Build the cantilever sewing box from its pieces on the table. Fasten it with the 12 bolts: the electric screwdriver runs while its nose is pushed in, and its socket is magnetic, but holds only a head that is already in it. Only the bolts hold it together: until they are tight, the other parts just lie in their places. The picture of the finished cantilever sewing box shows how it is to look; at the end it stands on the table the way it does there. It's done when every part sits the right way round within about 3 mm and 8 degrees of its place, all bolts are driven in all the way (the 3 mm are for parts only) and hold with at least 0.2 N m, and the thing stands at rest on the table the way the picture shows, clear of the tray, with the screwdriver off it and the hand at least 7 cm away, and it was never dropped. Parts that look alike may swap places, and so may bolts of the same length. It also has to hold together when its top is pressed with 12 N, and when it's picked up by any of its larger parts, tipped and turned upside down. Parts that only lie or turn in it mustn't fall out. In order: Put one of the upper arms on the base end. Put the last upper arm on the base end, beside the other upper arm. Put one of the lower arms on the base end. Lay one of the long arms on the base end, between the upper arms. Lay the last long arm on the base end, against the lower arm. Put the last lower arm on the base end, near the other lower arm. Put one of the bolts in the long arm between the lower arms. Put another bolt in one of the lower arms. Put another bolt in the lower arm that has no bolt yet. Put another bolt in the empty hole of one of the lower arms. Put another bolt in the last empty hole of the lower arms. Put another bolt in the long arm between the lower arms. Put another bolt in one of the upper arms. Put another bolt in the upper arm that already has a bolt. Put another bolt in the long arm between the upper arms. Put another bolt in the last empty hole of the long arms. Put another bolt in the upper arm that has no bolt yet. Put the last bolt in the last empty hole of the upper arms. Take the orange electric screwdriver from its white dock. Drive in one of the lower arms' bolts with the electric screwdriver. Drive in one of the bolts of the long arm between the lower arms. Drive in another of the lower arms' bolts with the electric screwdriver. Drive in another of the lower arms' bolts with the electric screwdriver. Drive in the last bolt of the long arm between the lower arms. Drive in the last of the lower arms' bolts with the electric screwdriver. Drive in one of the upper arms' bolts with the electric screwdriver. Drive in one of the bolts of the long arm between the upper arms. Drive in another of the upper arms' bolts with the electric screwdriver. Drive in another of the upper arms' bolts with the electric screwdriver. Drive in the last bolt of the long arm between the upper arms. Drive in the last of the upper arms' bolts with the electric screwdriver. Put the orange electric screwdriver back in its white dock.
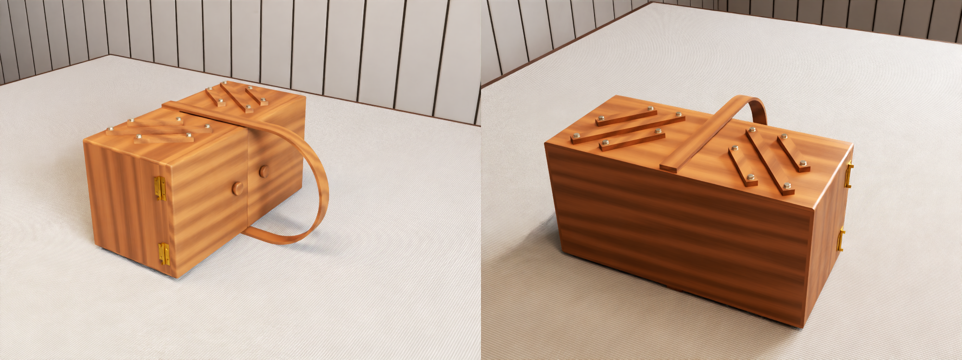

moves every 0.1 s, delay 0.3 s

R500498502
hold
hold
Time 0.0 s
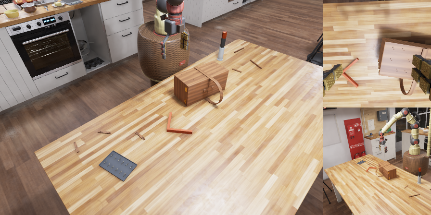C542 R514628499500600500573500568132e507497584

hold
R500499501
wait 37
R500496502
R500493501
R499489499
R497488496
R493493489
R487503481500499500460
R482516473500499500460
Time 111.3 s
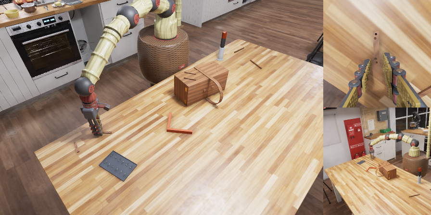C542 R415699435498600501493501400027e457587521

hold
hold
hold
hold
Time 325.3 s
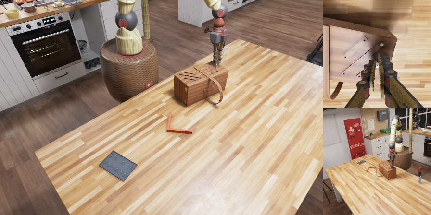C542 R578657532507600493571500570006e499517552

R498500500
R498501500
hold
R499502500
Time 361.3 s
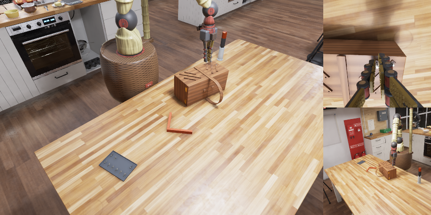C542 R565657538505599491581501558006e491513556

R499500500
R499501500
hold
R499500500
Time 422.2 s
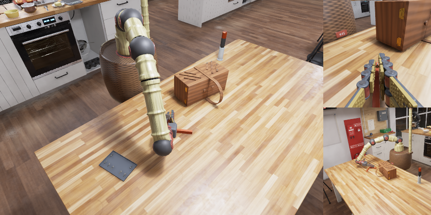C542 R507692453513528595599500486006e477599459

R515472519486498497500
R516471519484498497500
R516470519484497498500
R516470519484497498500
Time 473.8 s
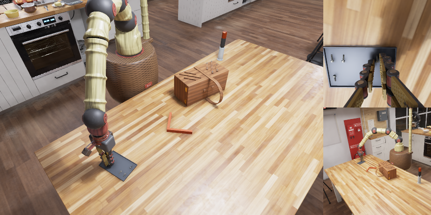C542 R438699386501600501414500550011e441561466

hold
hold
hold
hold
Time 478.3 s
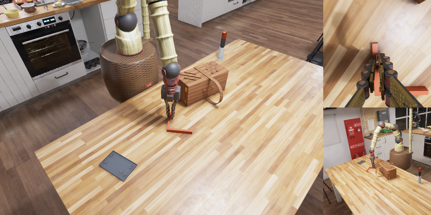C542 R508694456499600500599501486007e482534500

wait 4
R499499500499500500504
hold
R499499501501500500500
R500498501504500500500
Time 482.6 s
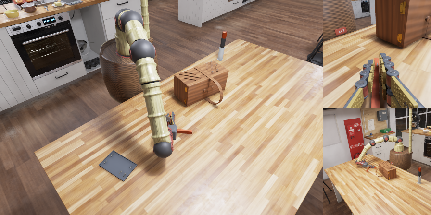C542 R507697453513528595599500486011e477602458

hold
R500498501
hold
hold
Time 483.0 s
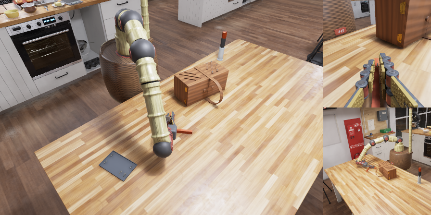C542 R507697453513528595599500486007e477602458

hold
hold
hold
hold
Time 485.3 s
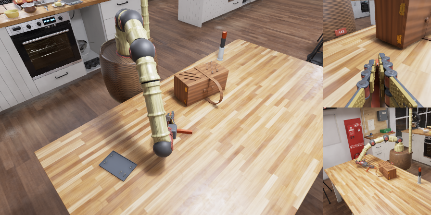C542 R507695453513528595599500486006e477601458

R506477514487499499500
R507477518484499499500
R508477520481498499500
R508478521480497498500
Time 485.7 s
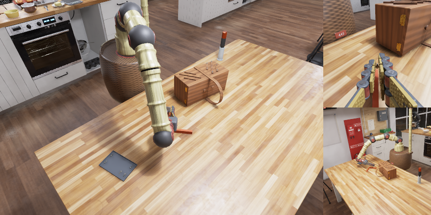C542 R508687456513536592599498487006e477588461

R508477523480497498500
R508476525480497498500
R509473525479497499500
R510472526479496499500
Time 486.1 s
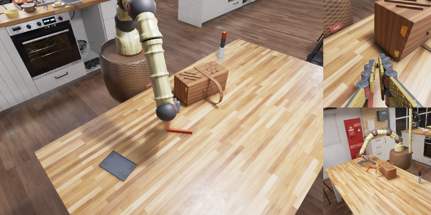C542 R511678464512558581599492490006e479562471

R512470527478495499500
R512469529478494499500
R512467531477494499500
R512468535476494500500
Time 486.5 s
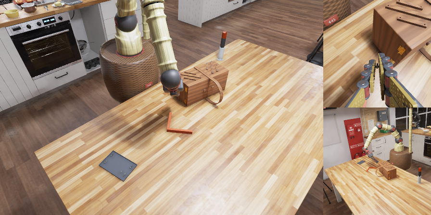C542 R515668474511579561599489498006e479537490

R513471539475492500500
R514476543475491500500
R516482547476490501500
R517489548479490501500
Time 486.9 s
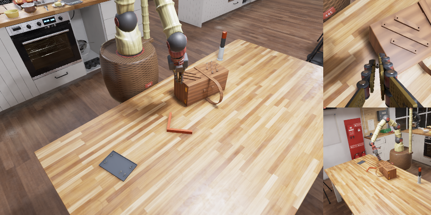C542 R521655489506596528599490512006e473512527

R516496544483490501500
R513502536489492501500
R508508525494495501500
R504511515497497500500
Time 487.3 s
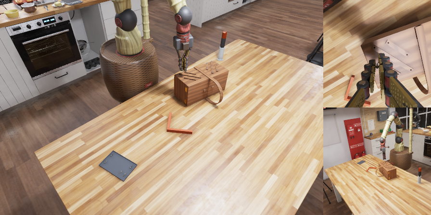C542 R527651506503600499596497527006e468505546

R501510508
R500505504
hold
R498499500
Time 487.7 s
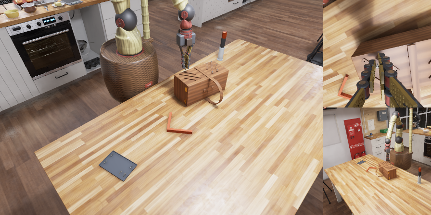C542 R531655516503599490594501534006e469506552

hold
hold
R499499500
hold
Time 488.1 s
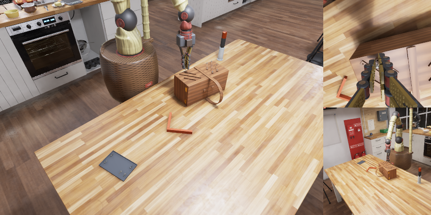C542 R531655516503599490594501534006e469506552

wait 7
R498499501
R498500501
R498502502
R499502501
R499502501
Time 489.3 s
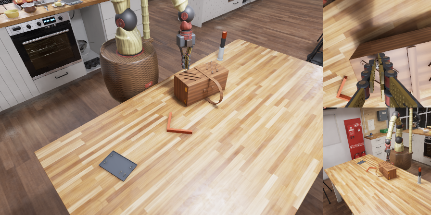C542 R531656516503599490594501533006e469506552

R499501501
R499501501
R499501500
R499501500
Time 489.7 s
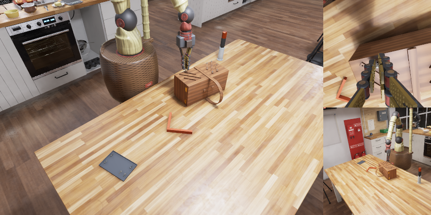C542 R531657517503599490594501534006e470506551

R498501500
hold
R499500501
R499501501
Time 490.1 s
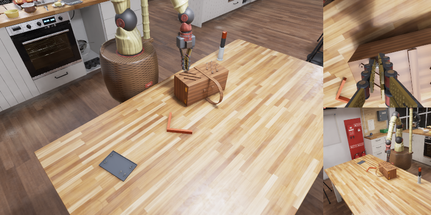C542 R531658517503599490594501534006e471507551

R499501500
R499502500
R499498500
hold
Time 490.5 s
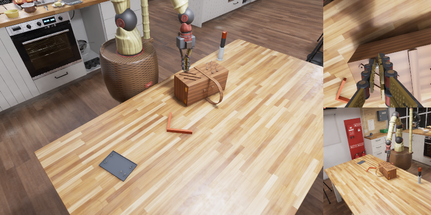C542 R531658517503599490594501533006e471507551

hold
hold
hold
hold
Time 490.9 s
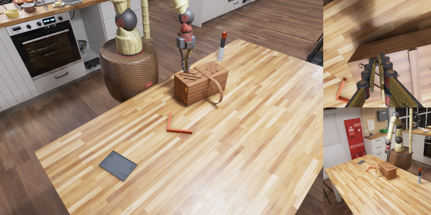C542 R531658517503599490594501533006e471507551

hold
hold
R499496501
hold
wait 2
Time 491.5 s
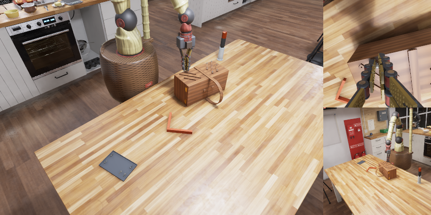C542 R531658517503599490594501534006e471507551

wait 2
R498498500
hold
R498498499
hold
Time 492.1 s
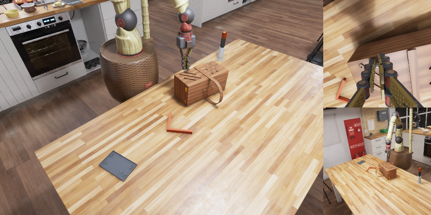C542 R531658517503599490594501534006e471507551

R498499499
hold
R498500500
R498500500
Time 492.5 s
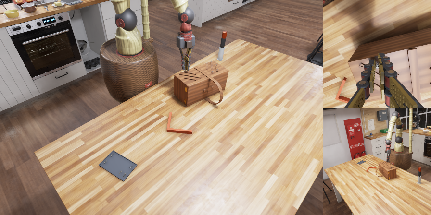C542 R531658517503599490594501534006e471507551

R498501501
R499501501
hold
R500502500
hold
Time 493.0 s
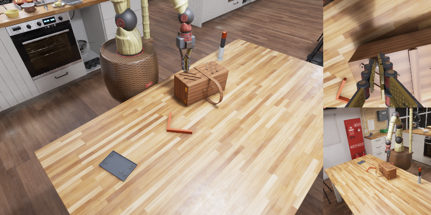C542 R530658517503599490594501534006e471507551

R498498500
R499495500
hold
hold
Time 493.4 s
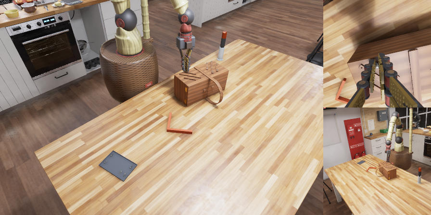C542 R531659517503599490594501534006e472507551

hold
hold
hold
R498498500
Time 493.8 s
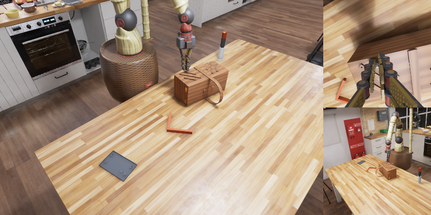C542 R531658517503599490594501534006e471507551

R498497500
R498496500
hold
hold
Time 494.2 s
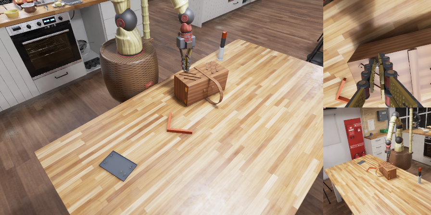C542 R531658517503599490594501534006e471507551

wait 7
R498500500
R498501499
hold
R499500499
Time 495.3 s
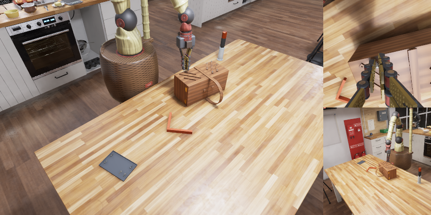C542 R531658517503599490594501534006e471507551

R499500500
hold
R499501501
R499502501
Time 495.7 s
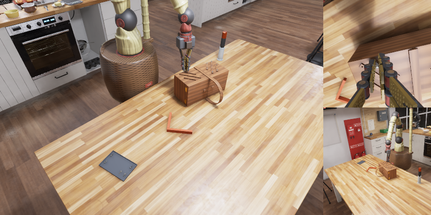C542 R531658516503599490594501534006e471507551

R499499500
hold
hold
hold
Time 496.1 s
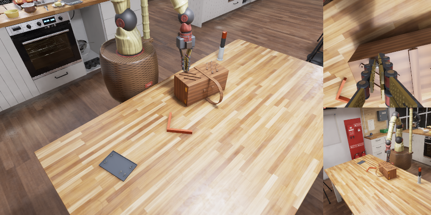C542 R531658516503599490594501533006e471507551

hold
hold
hold
hold
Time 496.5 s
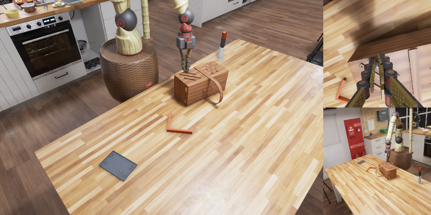C542 R531658516503599490594501534006e471507551

R498498501
R498496500
R499493500
R500492499
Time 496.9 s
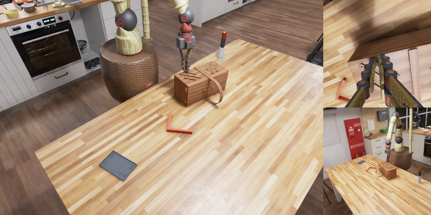C542 R531658516503599490594501534006e471507551

R500493498
R500495498
hold
hold
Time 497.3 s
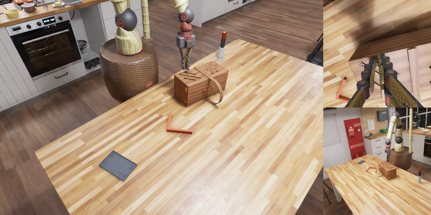C542 R531656516503599490594501534006e470506551

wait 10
R498499501
R498500502
R497501502
R497501502
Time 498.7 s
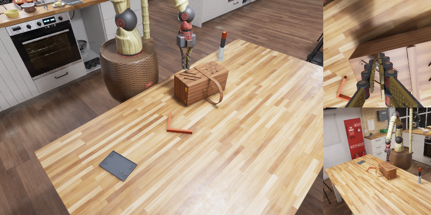C542 R531656516503599490594501534006e470506551

R498502501
R499502500
R499502500
R498501500
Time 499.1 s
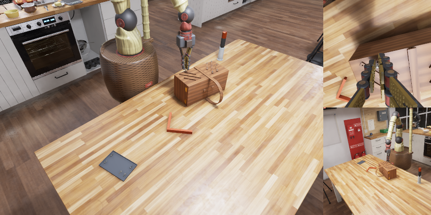C542 R531657517503599490594501534006e470506551

R498501500
R498501500
R499501500
R499501501
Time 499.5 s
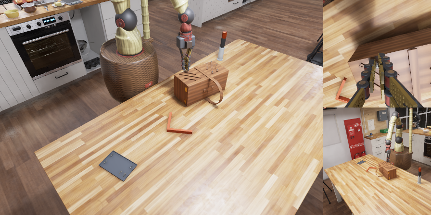C542 R531658517503599490594501534006e471507551

R499501501
hold
R498501500
hold
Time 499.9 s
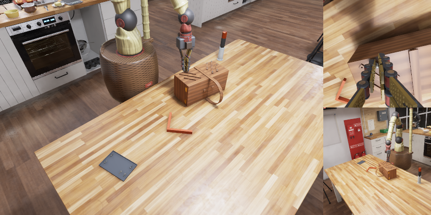C542 R531659517503599490594501533006e472507551

R499501500
R499500500
R499501500
hold
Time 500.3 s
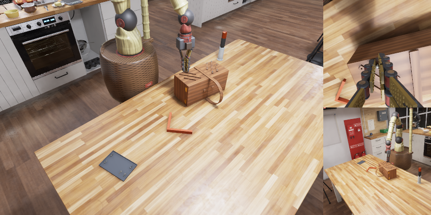C542 R530660517503599490594501534006e472508550

hold
hold
hold
hold
hold
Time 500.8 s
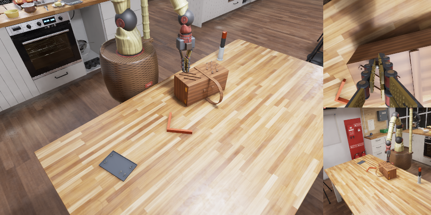C542 R531660517503599490594501533006e473508550

R499500500501501500514
R499500500501501500507
hold
hold
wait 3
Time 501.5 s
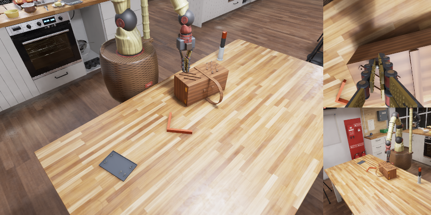C542 R531660517502600491595501533006e473508550

hold
hold
hold
hold
